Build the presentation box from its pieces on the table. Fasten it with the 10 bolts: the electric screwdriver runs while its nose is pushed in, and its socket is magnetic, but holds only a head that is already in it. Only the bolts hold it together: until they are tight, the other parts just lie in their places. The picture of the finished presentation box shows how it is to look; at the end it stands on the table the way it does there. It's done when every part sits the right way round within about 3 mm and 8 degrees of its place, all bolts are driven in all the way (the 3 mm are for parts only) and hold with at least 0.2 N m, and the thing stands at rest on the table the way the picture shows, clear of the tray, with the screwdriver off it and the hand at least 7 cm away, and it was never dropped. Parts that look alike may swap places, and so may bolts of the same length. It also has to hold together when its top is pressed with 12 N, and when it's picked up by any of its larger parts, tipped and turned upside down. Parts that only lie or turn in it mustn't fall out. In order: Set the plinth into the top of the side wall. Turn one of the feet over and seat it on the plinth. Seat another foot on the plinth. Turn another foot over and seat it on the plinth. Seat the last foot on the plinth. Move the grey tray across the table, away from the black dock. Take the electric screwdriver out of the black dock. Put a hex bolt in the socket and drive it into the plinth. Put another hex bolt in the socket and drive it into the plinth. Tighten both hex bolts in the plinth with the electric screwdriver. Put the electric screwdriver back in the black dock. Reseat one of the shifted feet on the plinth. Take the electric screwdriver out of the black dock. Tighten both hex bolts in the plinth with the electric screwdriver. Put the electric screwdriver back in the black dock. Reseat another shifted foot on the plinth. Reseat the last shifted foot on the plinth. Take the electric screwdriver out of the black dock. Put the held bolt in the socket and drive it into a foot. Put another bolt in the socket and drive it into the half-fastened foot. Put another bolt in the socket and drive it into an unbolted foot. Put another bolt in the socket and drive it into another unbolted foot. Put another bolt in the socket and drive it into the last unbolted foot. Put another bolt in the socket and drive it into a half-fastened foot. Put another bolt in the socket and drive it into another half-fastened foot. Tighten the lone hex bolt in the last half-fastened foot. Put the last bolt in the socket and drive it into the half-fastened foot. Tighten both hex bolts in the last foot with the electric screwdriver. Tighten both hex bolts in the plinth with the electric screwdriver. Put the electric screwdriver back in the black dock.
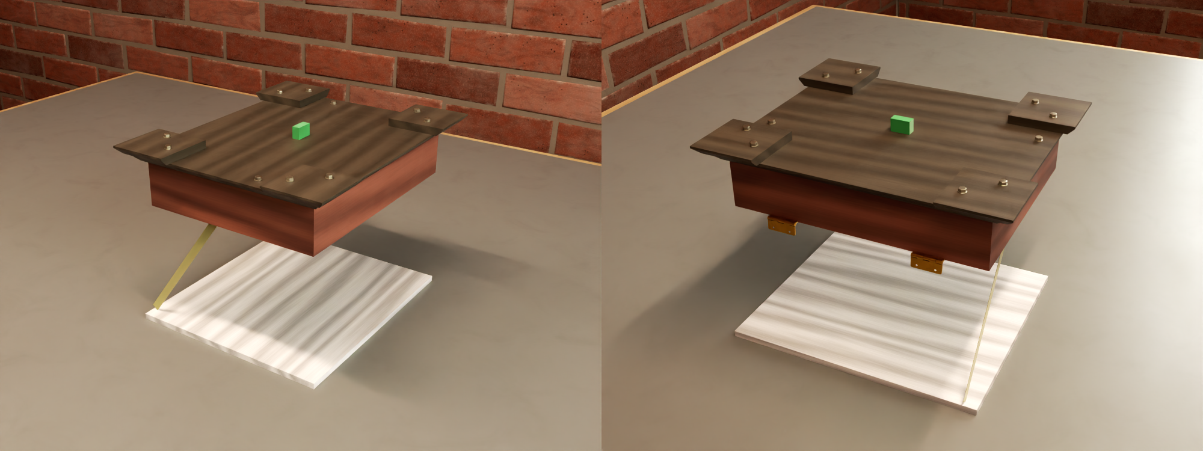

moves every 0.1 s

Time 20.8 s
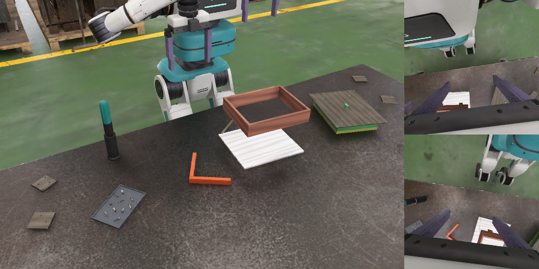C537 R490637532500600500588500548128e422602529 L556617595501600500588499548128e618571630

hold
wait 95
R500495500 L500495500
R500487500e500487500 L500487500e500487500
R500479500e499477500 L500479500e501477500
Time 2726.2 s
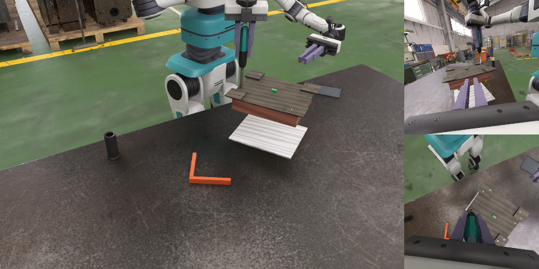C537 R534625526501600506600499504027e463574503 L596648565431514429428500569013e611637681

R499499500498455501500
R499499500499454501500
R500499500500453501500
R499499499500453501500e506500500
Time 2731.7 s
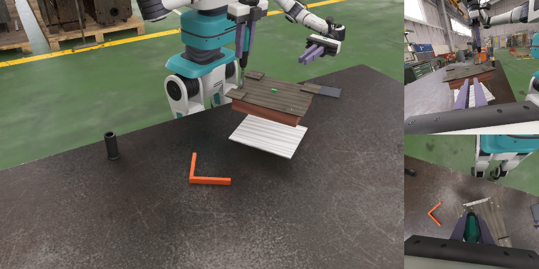C537 R534625526496600503574501567027e467576502 L596648565431514429428500569013e611638682

R499499500500453501500
R499500500501453501500
R499500499501457502500
R499499499500469502500
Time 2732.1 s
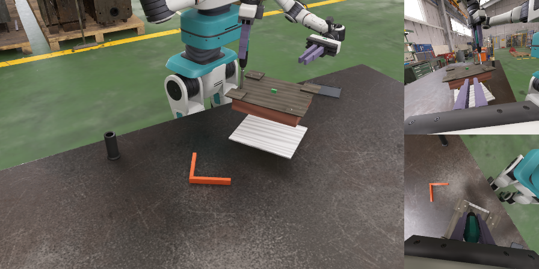C537 R534625526492600500517501599027e469577502 L596648565431514429428500569013e611637682

R500500501500482501500
R500499501500492500500
R500499500
R500500500
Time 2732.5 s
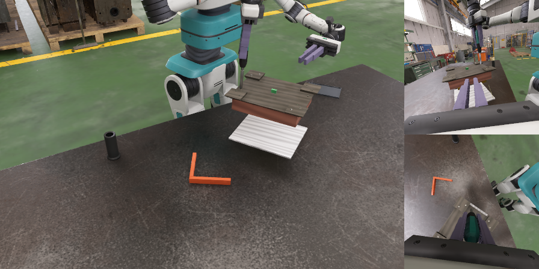C537 R534625526492600499505501600027e470577502 L596648565431514429428500569013e611637682

hold
R499500500
hold
R500500500
hold
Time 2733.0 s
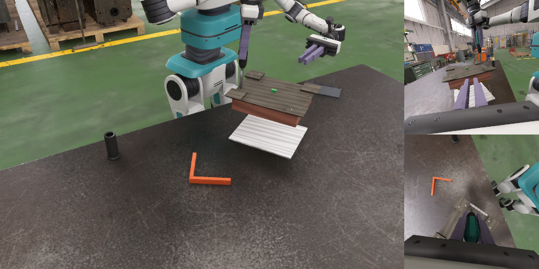C537 R533626526492600499506501600027e470577502 L596648565431514429428500569013e611637682

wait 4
R500500500
R500501500501507500500e498497500
R500501501501519500500
R500501501500528500500
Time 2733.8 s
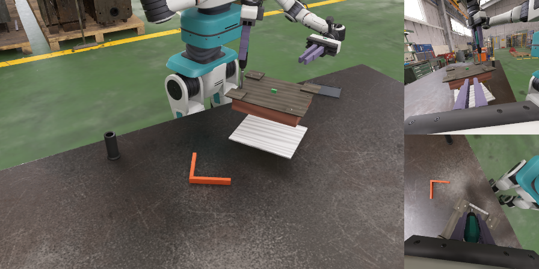C537 R534626526492600501519500598027e469577502 L596648565431514429428500569013e611637681

R500501502500531500500
R501501501500531500500
R501500500500531500500
R501499500500531500500e494496501
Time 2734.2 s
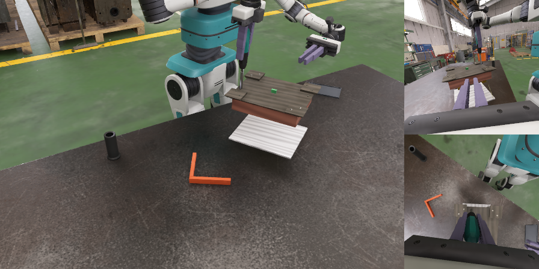C537 R534627526493600505562500578027e468577502 L596648565431514429428500569013e611637681

R501498499500531500500
R501498499499531500500
R502498499499531500500
R502498499499531500500
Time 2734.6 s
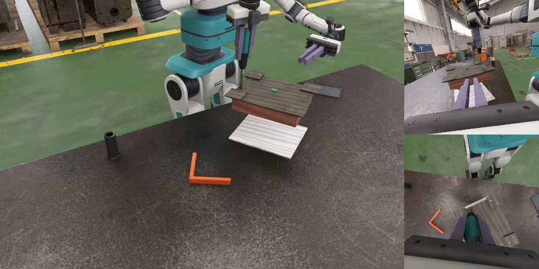C537 R534627526496600508591500541027e466576502 L596648565431514429428500569013e611637682

R501498499499531500500
R501498500498531499500
R501498501498531499500e493495502
R501498500499531500500
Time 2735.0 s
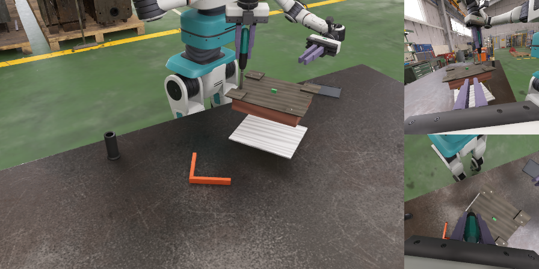C537 R535627526500600508600501494027e463575503 L596648565431514429428500569013e611638682

R501499500499531500500
R500499500499524500500
R499499500500511499500
hold
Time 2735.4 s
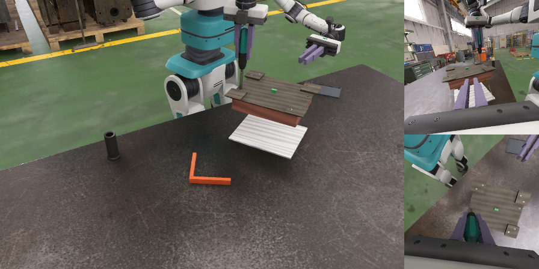C537 R535627526503600508592500461027e461575503 L596648565431514429428500569013e611638682

R500499500
hold
R500499500500501501500
R500499500500510500500
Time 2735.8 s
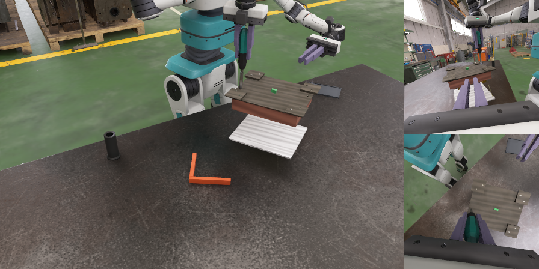C537 R535627526503600508592500461027e461575503 L596648565431514429428500569013e611638682

R500499499499520500500
R500499499500516500500
R500499499500506500500
hold
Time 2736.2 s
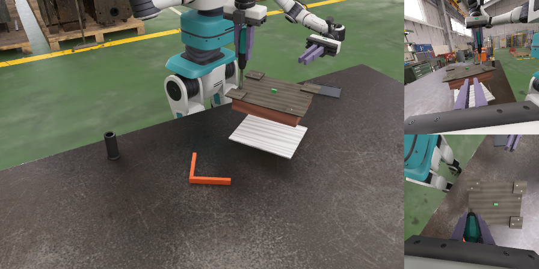C537 R535627526505600507582500443027e460575503 L596648565431514429428500569013e611638682

hold
hold
hold
hold
hold
hold
hold
R500499500
R500500500
hold
R500501500
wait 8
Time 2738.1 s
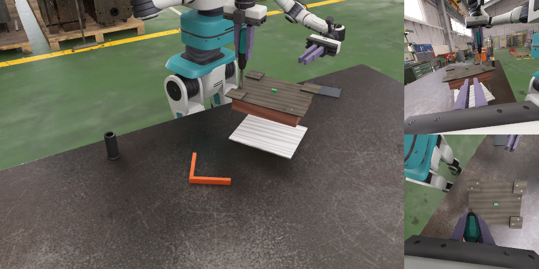C537 R535627526505600507582500443027e460575503 L596648565431514429428500569013e611638682

R501501499
hold
R501502500499501500500
hold
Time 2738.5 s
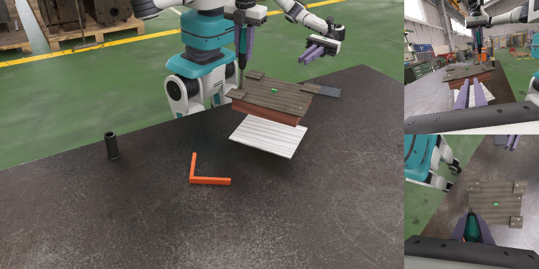C537 R535627526504600506582500443027e461575503 L596648565431514429428500569013e611638682

R500501499
hold
hold
hold
R501502499
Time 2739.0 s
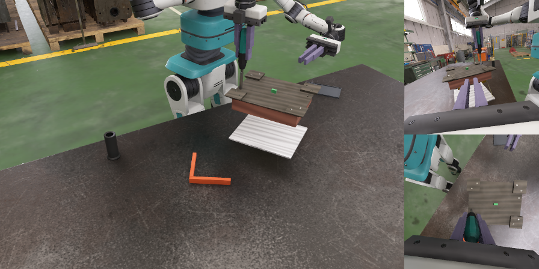C537 R535627526504600507582500443027e461575503 L596648565431514429428500569013e611638682

R501502499500513500500e498496500
R501501499500535500500
R501501499499548500500
R500501499499550500500
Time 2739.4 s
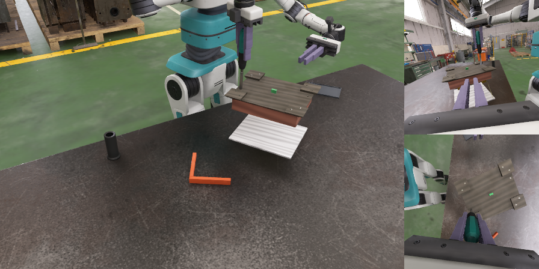C537 R535627526507600503541500409027e460573503 L596648565431514429428500569013e611637681

R500501499500550499500e496496502
R499502499500549499500
R499501499500547500500
R499501499500546500500
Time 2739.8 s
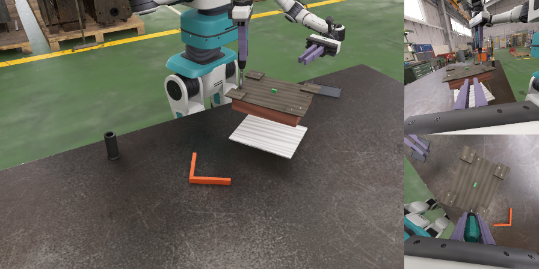C537 R535627525508600497469500405027e459572504 L596648565431514429428500569013e611637682

R499502499500544500500e503493501
R500502499500541500500
R500502499501538500500
R500502499501535500500
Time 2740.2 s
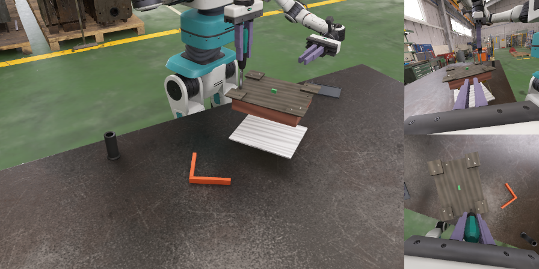C537 R534627525505600494420500440027e461569504 L596648565431514429428500569013e611638682

R499502500500532500500
R499501500500529500500
R500502500500526500500e503495501
R500502500500523500500
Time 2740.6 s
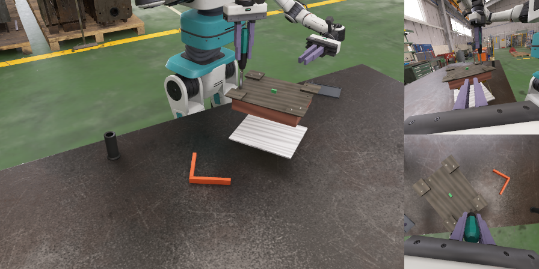C537 R534627525502600492402500478027e463568504 L596648565431514429428500569013e611638682

R500501500500518500500
R500502500500514500500
R499502500500510499500
R499501501500507499500
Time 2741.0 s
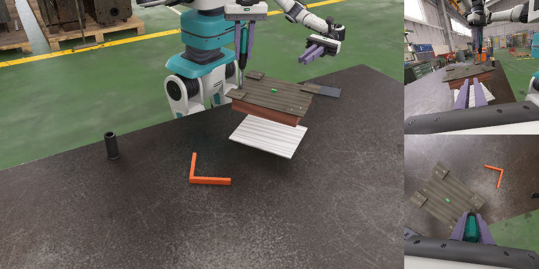C537 R534627525501600491400501498027e464567504 L596648565431514429428500569013e611638682

R500501501
hold
hold
R500502500501500500500
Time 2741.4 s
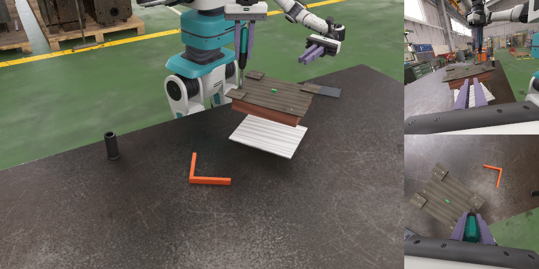C537 R534627525500600491400500500027e464567504 L596648565431514429428500569013e611638682

hold
hold
R500501501
R500500501
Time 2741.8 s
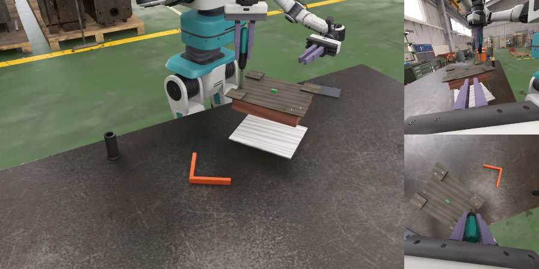C537 R534627525500600491400501500027e464567504 L596648565431514429428500569013e611638682

R500500501
R500500501
hold
hold
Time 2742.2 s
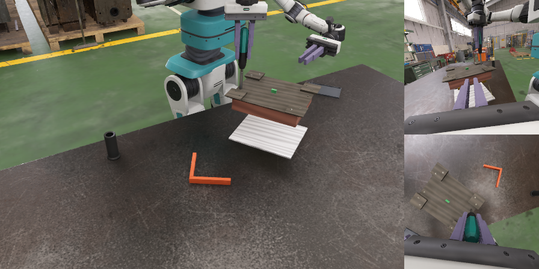C537 R534627525501600491400501500027e464567504 L596648565431514429428500569013e611638682

hold
hold
hold
R500499500
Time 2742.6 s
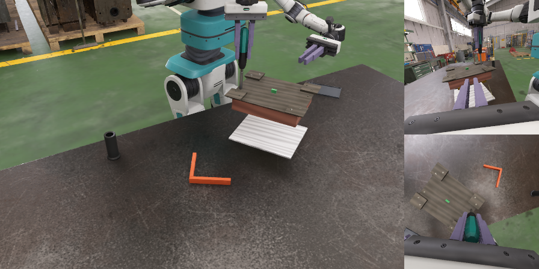C537 R534627525501600491400501500027e464567504 L596648565431514429428500569013e611638682

hold
hold
hold
hold
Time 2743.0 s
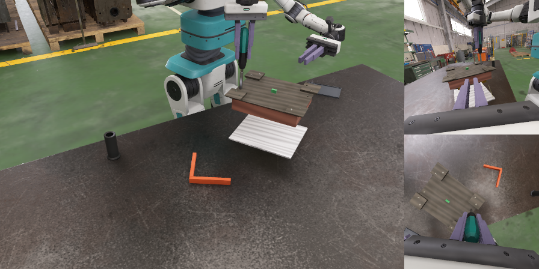C537 R534627525501600492400501500027e464567504 L596648565431514429428500569013e611638682

hold
hold
hold
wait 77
R500499501501502500500
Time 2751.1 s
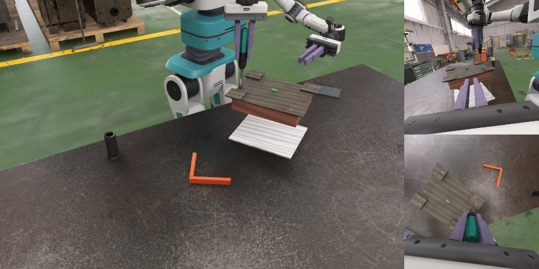C537 R534627525501600492400500500027e464567504 L596648565431514429428500569013e611638682

R500499501501515500500
R500500501501531500500
R499500502501538500500e505493501
R499500502500538500500
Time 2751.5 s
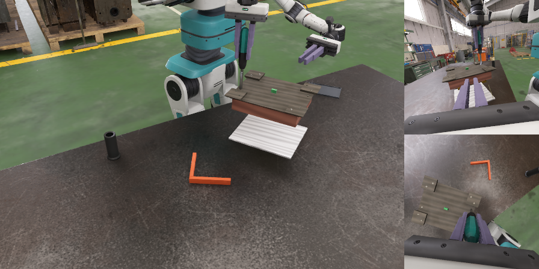C537 R534627525497600492407500538027e465565504 L596648565431514429428500569013e611638682

R500500502501525500500
hold
hold
hold
hold
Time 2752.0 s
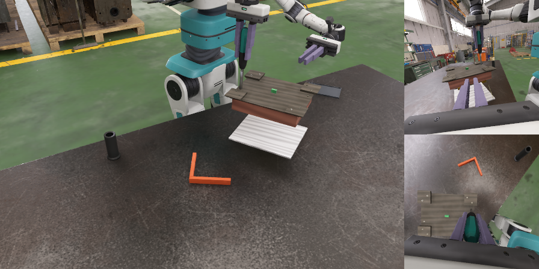C537 R534627525495600493418500557027e467564505 L596648565431514429428500569013e611637681

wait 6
R500500501
hold
R500501500
hold
hold
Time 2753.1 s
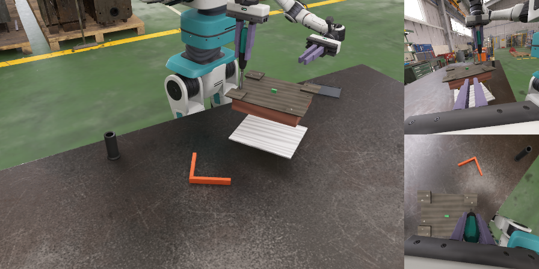C537 R534627525495600493418500557027e466564504 L596648565431514429428500569013e611637682

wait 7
R500501501
R500502501
hold
hold
hold
hold
hold
hold
R500502501
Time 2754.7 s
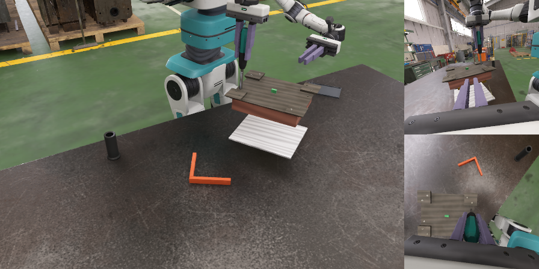C537 R533627525496600493418500557027e466564504 L596648565431514429428500569013e611637681

R500502501501494500500
R500502501501474500500
R500502500501456500500
R500501500501449500500e491506499
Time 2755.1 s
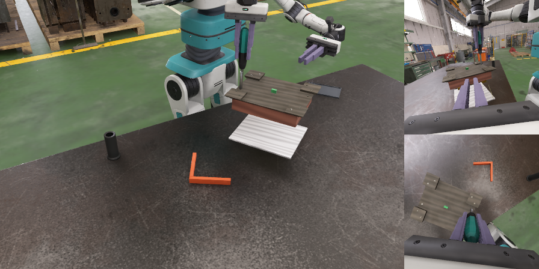C537 R534627525499600492401501515027e465566504 L596648565431514429428500569013e611637681

R501501500501448500500
R501501501501447500500
R501501501501447500500
R501501501501448500500e492506500
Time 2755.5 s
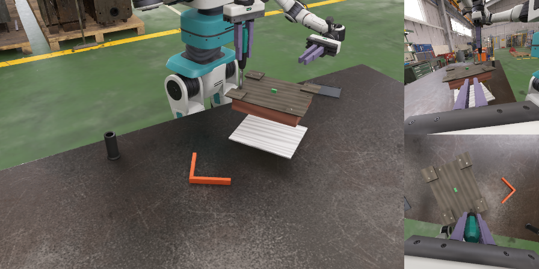C537 R534627525505600494420500440027e462569504 L596648565431514429428500569013e611637681

R500501501501448500500
R500501501500448500500
R500501501500448500500
R500502500500448501500e498505500
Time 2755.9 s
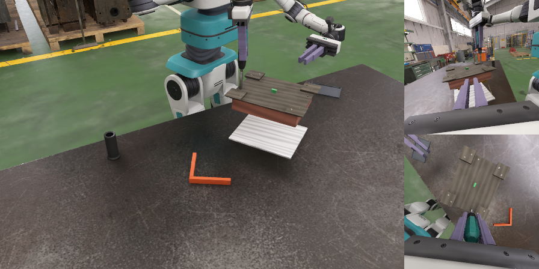C537 R535627525509600499487500401027e459572504 L596648565431514429428500569013e611637681

R500502500500448501500
R500501501500448500500
R499501500500449500500
R499501500500449500500e505502499
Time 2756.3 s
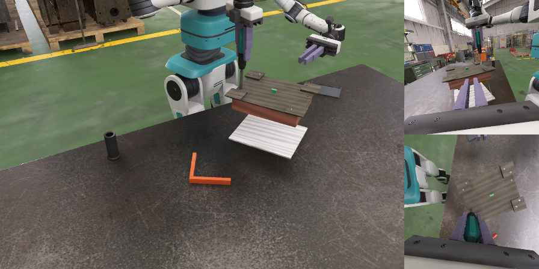C537 R535627526506600506561501421027e459574503 L596648565431514429428500569013e611638682

R499501500499448500500
R499502500499448500500
R499502500499448500500
R500501500499448500500e510500499
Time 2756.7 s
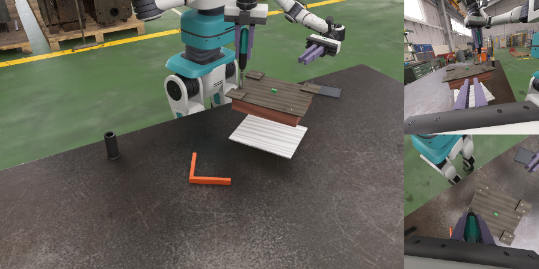C537 R535627526500600509599500489027e462576503 L596648565431514429428500569013e611638682

R500501500499449500500
R499501499500449500500
R499501499500448499500
R499501499500448499500e507501499
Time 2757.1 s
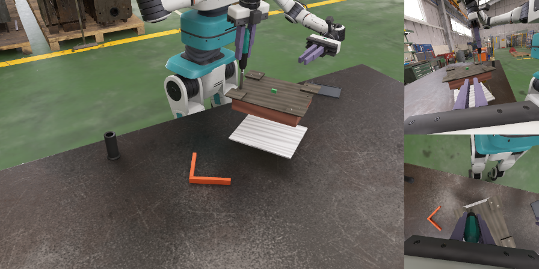C537 R534627526494600506578500563027e467576502 L596648565431514429428500569013e611638682

R500502499500448499500
R500502499500448499500
R500501499500455499500
R501501499500475499500
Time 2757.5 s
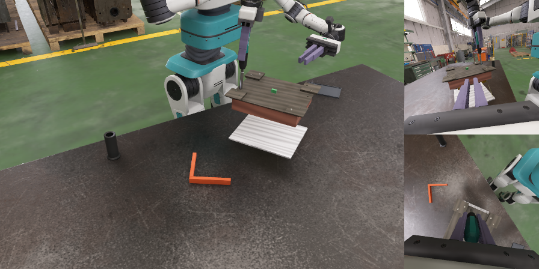C537 R534627526492600501520500598027e470577502 L596648565431514429428500569013e611638682

hold
R501502500500499500500
hold
hold
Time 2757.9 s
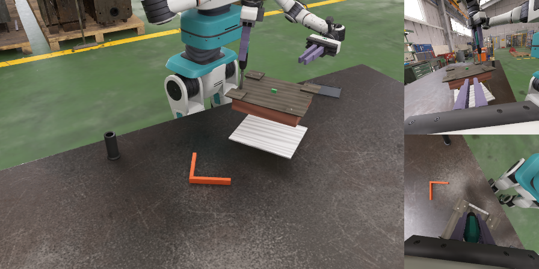C537 R534627526491600501517501599027e470578502 L596648565431514429428500569013e611638682

R501501500
hold
hold
R500499500
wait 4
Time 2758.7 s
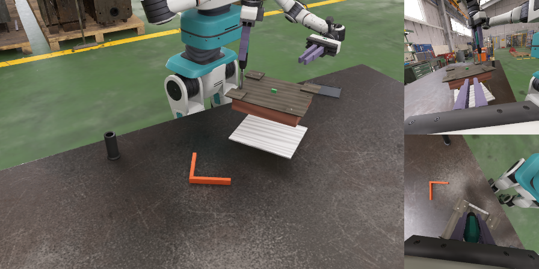C537 R534627526492600501517500599027e470577502 L596648565431514429428500569013e611638682

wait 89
R500498500
R500496500
R500493500e498494501
R500490500
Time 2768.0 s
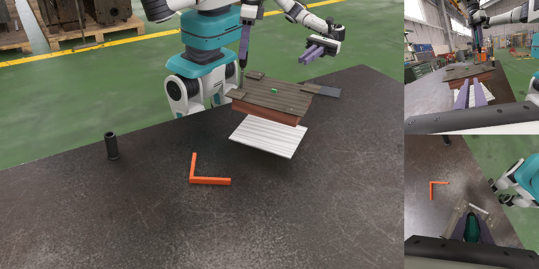C537 R534625526492600501517500599027e470576502 L596648565431514429428500569013e611638682

R500490501
R501491501e501492501
R503494504500499500500
R505497508500497500500e505491501
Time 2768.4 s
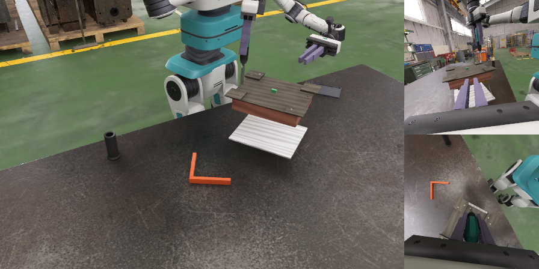C537 R534622528492600501516500599027e471574502 L596648565431514429428500569013e611638682

R512498518500493499500
R520498529500489499500
R524500536500486500500
R525501537500485500500e541492507
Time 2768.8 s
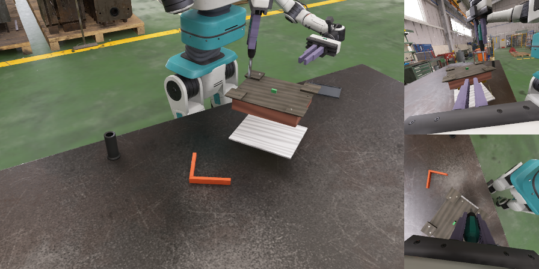C537 R543622540492600499498501600027e482570503 L596648565431514429428500569013e611638682

R521501530500487500500
R515500522500491500500
R509500513501495499500
hold
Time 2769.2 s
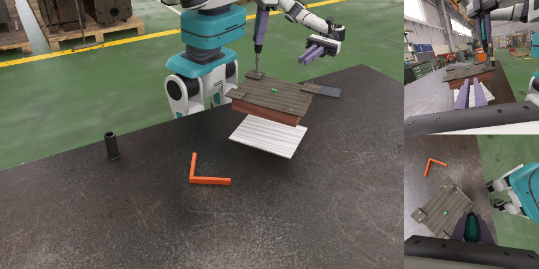C537 R549623549492600498486500599027e494569506 L596648565431514429428500569013e611637681

R501500500
R500501500
R500501500
R500501500
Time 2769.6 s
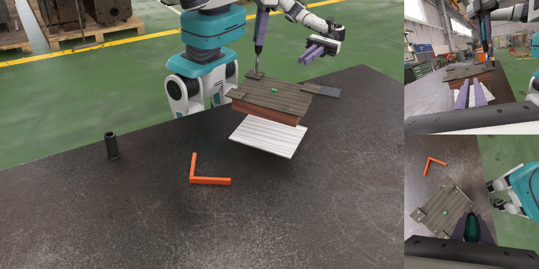C537 R549623549493600499486500599027e494569506 L596648565431514429428500569013e611637682

hold
R499500499
hold
hold
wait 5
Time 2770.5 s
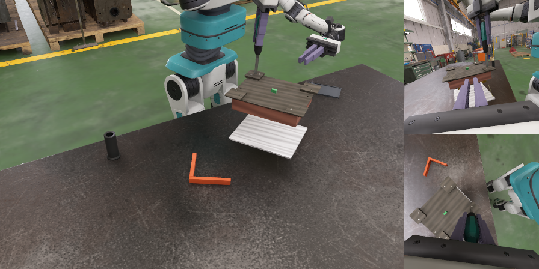C537 R549624549493600499486500599027e494569506 L596648565431514429428500569013e611637682

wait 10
R499499500
R497499500500500501500
R495500499
R495500499
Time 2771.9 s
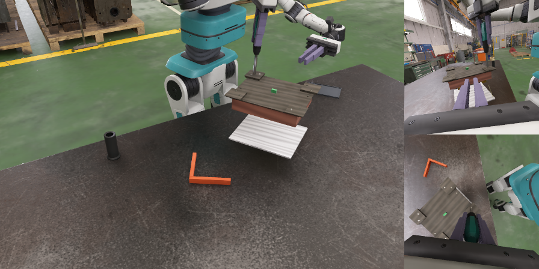C537 R547624548492600499486500599027e493569506 L596648565431514429428500569013e611637682

R495499499
R496499500500500501500
R496499500
hold
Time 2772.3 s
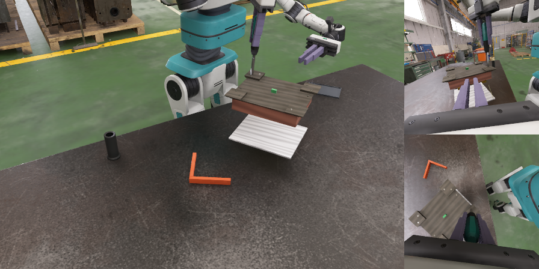C537 R546624548491600499486500599027e492570505 L596648565431514429428500569013e611637682

R499499500
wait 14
R500500500
R501501500
R501502500500508500500
